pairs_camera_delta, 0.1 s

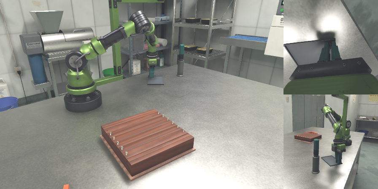R 62 -124 1282, 1 85 53, -7 -53 84, 11. Camera 432, -2 -91 -41

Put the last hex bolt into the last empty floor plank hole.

position x=+0 y=+1 z=+0 rotation rx=-0.1 ry=+0.0 rz=+0.1 grip=-11
